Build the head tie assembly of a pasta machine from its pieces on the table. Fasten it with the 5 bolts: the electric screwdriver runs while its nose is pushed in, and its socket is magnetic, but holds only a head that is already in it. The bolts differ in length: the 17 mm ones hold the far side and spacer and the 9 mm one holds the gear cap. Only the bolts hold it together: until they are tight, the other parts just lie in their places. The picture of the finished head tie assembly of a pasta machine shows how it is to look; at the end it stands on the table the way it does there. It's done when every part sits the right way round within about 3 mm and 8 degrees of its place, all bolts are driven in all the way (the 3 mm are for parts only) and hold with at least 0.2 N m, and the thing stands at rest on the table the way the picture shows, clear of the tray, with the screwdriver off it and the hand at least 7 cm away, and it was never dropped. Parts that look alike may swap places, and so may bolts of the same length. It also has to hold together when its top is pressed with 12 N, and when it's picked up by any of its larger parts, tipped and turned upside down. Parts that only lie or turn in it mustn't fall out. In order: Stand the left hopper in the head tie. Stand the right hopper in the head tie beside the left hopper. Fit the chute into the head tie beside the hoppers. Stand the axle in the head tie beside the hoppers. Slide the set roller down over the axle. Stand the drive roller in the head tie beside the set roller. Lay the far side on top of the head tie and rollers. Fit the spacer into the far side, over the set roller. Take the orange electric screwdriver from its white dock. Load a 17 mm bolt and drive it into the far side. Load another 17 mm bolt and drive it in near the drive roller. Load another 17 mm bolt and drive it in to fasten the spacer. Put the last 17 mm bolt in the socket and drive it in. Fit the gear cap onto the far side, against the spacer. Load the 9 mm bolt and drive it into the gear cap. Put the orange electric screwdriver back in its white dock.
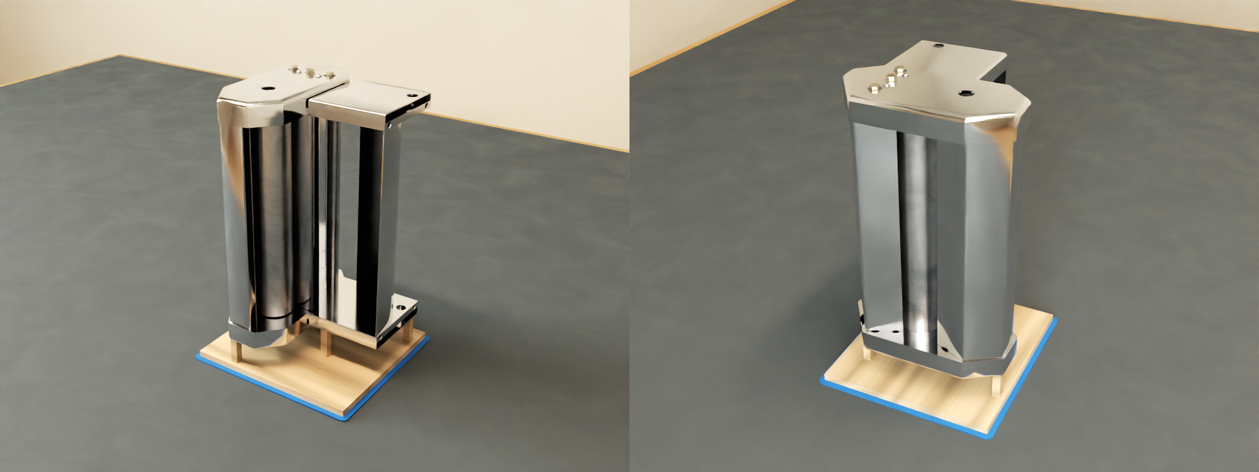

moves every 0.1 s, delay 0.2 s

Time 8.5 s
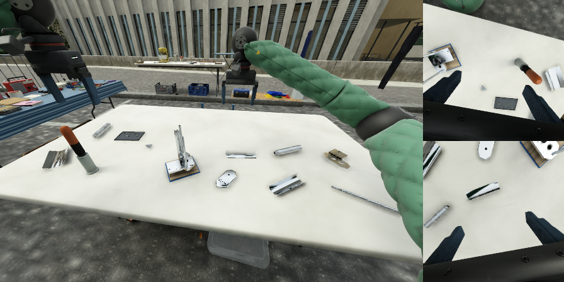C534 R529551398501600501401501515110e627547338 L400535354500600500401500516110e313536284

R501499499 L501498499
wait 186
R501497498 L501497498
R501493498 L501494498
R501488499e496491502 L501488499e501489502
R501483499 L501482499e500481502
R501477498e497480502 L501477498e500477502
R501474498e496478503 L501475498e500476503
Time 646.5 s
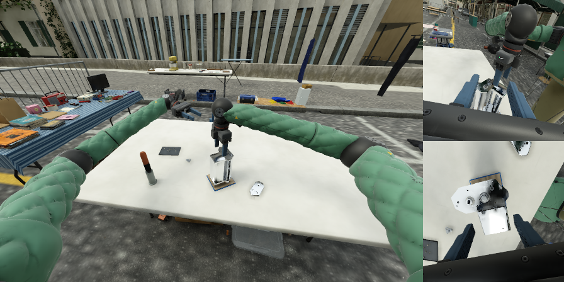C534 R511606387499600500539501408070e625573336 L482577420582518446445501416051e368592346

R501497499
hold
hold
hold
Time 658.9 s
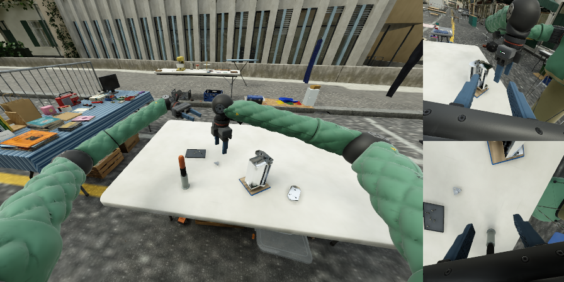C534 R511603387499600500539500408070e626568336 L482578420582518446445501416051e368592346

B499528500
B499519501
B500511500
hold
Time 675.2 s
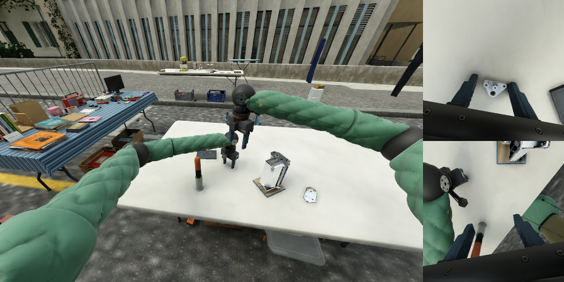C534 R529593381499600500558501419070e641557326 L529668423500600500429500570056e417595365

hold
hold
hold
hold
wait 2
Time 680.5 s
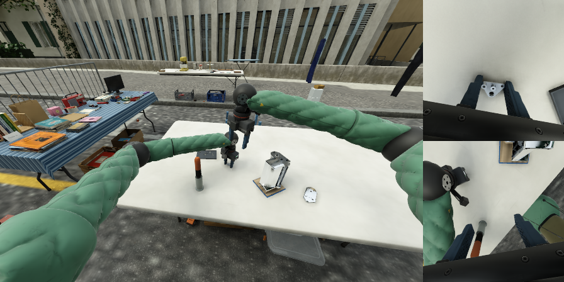C534 R529592382496600501562503422073e642558326 L528668423500600500429500570039e417595365

R504489520506476516500
R503489521509475516497 L500498499
R504489521511474517500 L500488499
R505488522513474517500 L500476499
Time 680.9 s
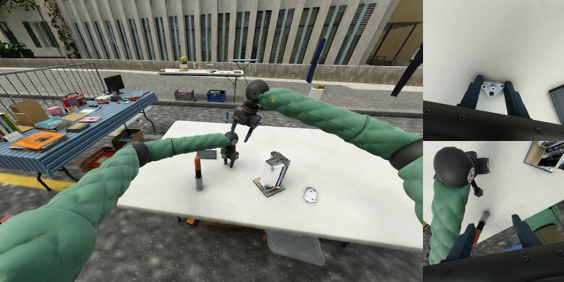C534 R531589390474597503581523447062e647563321 L528668423500600500428500570039e416595365

R506486522514476516500 L499468499500500499500
R506485521516477516495 L499465500500499498500
R505485521518478516500 L500463502500498496500
R505486521519479516500 L502462503499497493500
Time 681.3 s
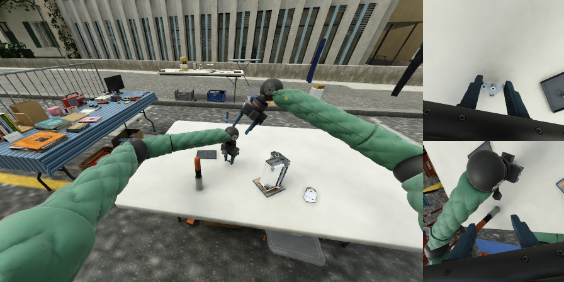C534 R534583400449586507585551488057e651572316 L528658423501600500428500570039e415591366

R505486522520480515500 L503462503498496489500
R506486522522481515496 L504462504497495485500
R505485521523482515500 L505458505495492480500
R506485521524484515497 L505450507493490475500
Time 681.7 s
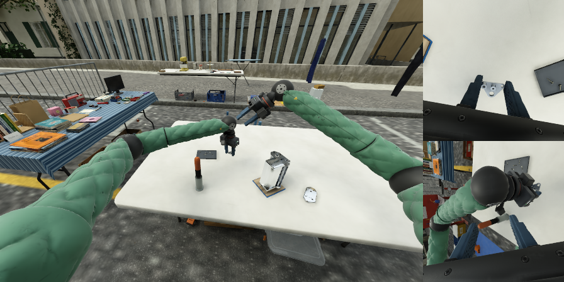C534 R538578410428569510568567530053e652582312 L530642424514599499426511566039e411586366

R506484521525486515500 L505446507492490473500
R506484520527487515500 L505443507491490472500
R506485520527489514500 L505443506490491471500
R507486522527490514500 L505443507489491471500
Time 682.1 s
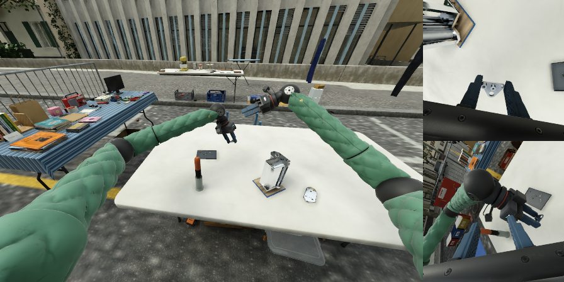C534 R541571419412546513541560569050e649595312 L533620427549587493427545552039e401589363

R508485522528492514500 L506441508487492471500
R508484520528494514503 L506439508487494472500
R508486518526496513500 L506439508486494472500
R507488516523498511500 L506440508485495472500
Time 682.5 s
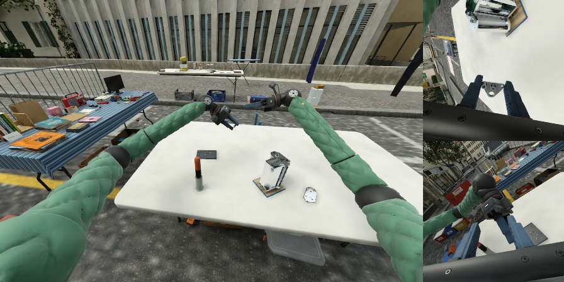C534 R546565429403521514520531593050e640607314 L535595431581557488449580532039e397597360

R505490511516499508495 L504444508486496473500
R503493506510500505500 L502449508487497475500
R501495502506500503500 L501460506490499480500
L500472504493500486500
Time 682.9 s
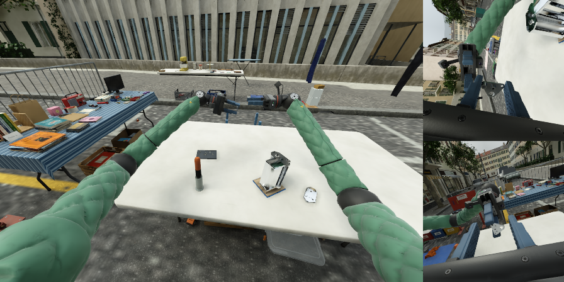C534 R549561436401503514515505599051e630615317 L538570435597518486483598510039e402605358

L500486501496500493500
L500494499
hold
hold
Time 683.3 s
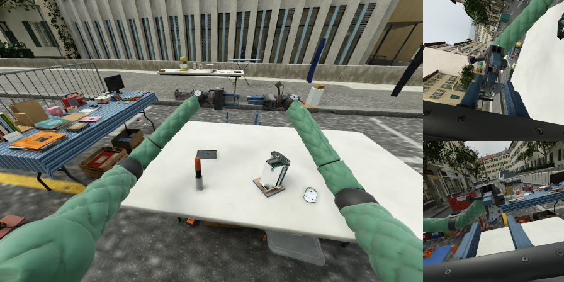C534 R549561436401501514514501599048e628616317 L538561437599500485500600501039e408611357

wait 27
R497498499
R488497503499500500500
R479497506498501500500
R478497505498501500500
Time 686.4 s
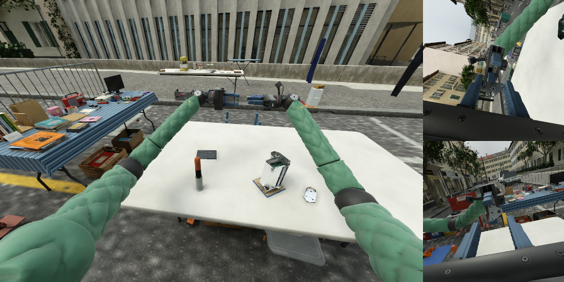C534 R549561436401501515515502599048e628616317 L538561437599500485500600501039e408611357

R483498503
R488499501
R491499500
R494499499
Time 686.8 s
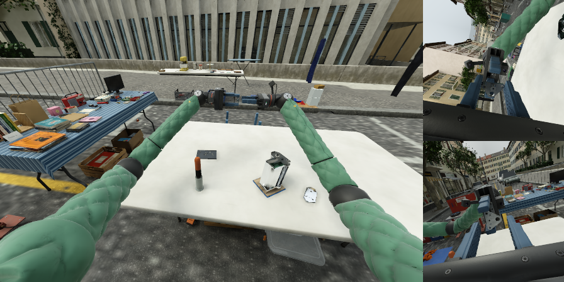C534 R541560439401501515515504599048e625615321 L538561437599500485500600501039e408611357

R495498500
hold
hold
hold
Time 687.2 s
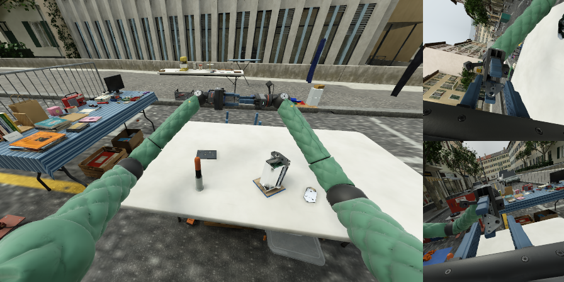C534 R538561440401501515515504599048e623615322 L538561437599500485500600501039e408611357

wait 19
R499498498499500500500
R498497498
R498497499
hold
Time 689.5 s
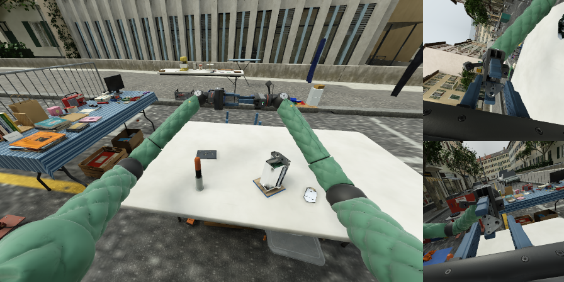C534 R538561440401501515515505599048e623615322 L538561437599500485500600501039e408611357

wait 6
R500498498500500500460
R500498498500500500460
R499498499500500500460
hold
hold
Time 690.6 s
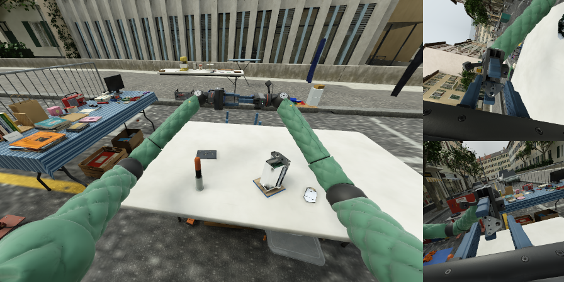C534 R537560439401501515515505599048e623615322 L538561437599500485500600501039e408611357

hold
R500498499500500500465
hold
hold
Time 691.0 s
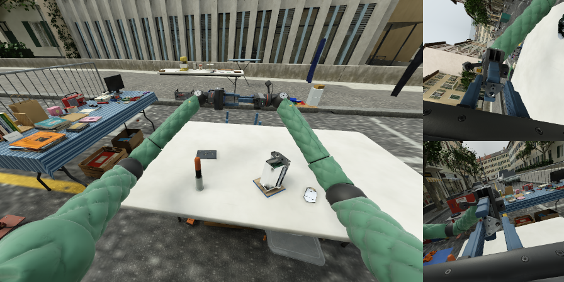C534 R537560440401501515515505599030e623615322 L538561437599500485500600501039e408611357

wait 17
L500498498500500500522
hold
hold
hold
R500499498
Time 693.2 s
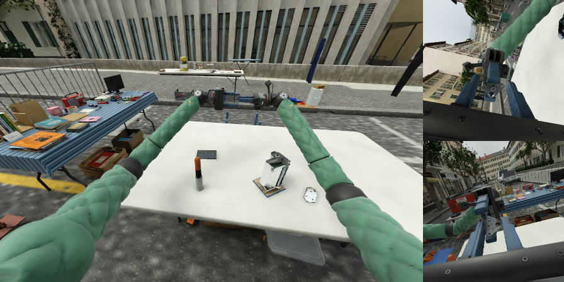C534 R537560440401501515515505599030e623615322 L538561436599500486500600501059e408611357

hold
L499498499
hold
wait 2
L495498499
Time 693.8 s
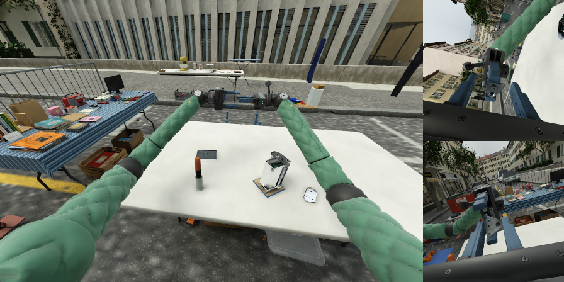C534 R537560440401501515515505599030e623615322 L538561436599500485500600501061e408611357

L484498501
L474497502
L468497502
L468498502
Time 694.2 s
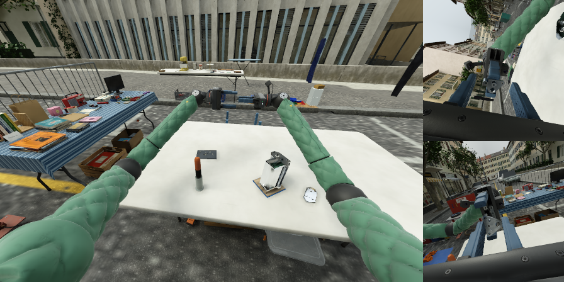C534 R537560440401501515515505599030e623615322 L533560437599500486500600501061e406611356

L473499502
R503501495501500496500 L481500502
R510508487502500490500
R518515477503498482500 L499498499
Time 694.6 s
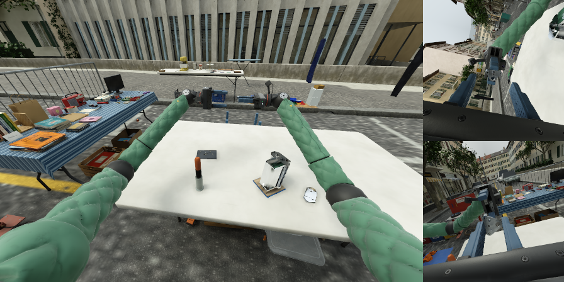C534 R538561439401502515515505599030e623615322 L521560439599500486500600501061e399612354

R526522468504497475500
R530527463504495470500
R531530462503493468500
R532529461503492467500
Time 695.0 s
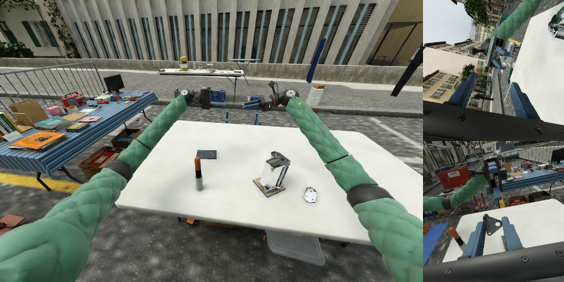C534 R546569429406531514513496599030e636609316 L520560439599500485500600501061e398612353

R532527461502491468500
R533526461501490468500
R535527461500488467500
R536528462499487468500
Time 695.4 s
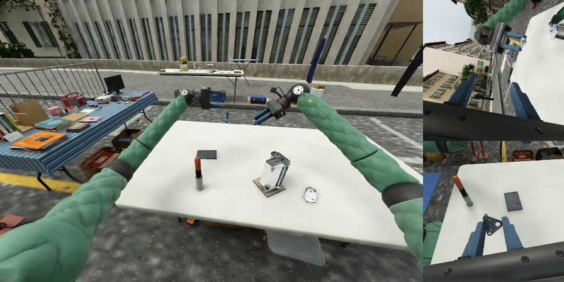C534 R560582412430571505497489599030e652596308 L520560439599500486500600501061e398612354

R536529462498487469500
R535527463497487470500e514469493
R535525463495487471500e517454493
R531521467495489475500e514452494 L499498498e505499503
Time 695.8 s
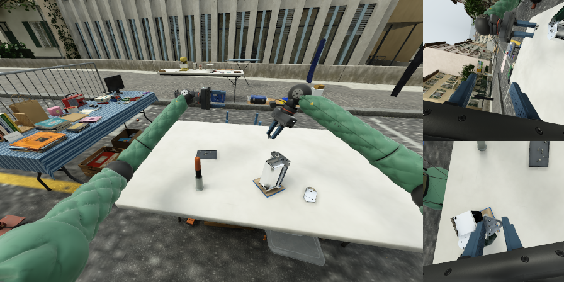C534 R575595395470595494475498597030e661586302 L520560439599500485500600501061e398612354

R523521474495491481500e507463497
R514519482497494487500e501477501
R507518490498497494500
R501515496499499498500
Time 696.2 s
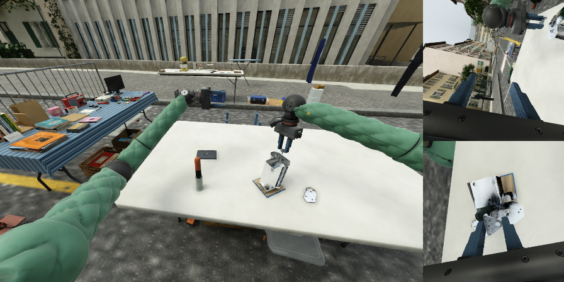C534 R588607383504599485462515591030e669567297 L520561439599500485500600501061e397612354

R499510499
R498506499
R499503498
R499501498
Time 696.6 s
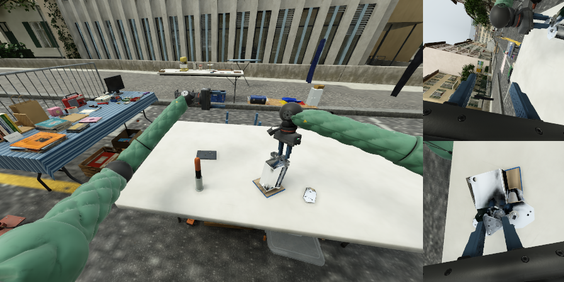C534 R589613381508598484461518590030e669566296 L520562439599500485500600501061e397612354

hold
hold
hold
hold
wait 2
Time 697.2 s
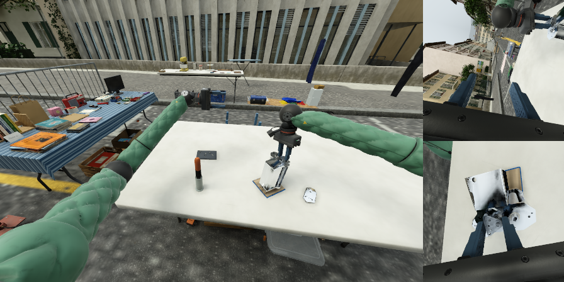C534 R589614381508598484461518590030e669567296 L520561439599500485500600501061e397612354

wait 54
R499499499
R500501500
R500502500
R500502499
R499501498
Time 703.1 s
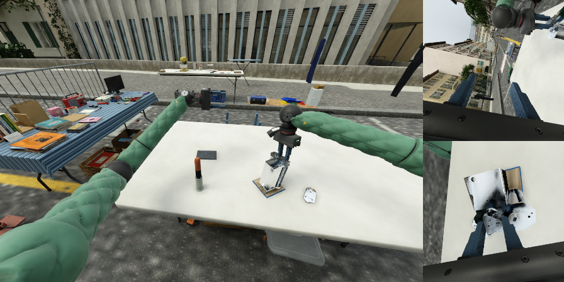C534 R589615381508598484461518591030e669567296 L520561439599500485500600501061e397612354

R499500498
R499500499
R499501499
hold
